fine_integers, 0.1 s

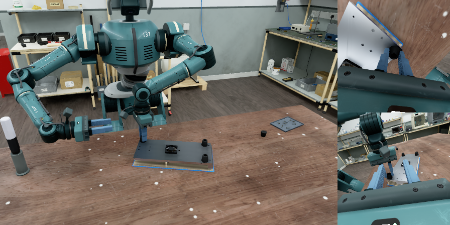R 449 -165 171, 0 100 0, 100 0 0, 44. L 398 -26 61, 0 0 -100, -99 -14 0, 23. Base. Camera 1296 -184 656, -85 26 -47, 29 96 1
44861,-16525,17058,-12152,-12109,-12076,4412,39813,-2631,6079,23694,-20622,19,2250,0,0,0

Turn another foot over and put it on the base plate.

44880,-16525,17042,-12152,-12106,-12075,4413,39796,-2620,5884,23613,-20715,19,3667,2,4,0
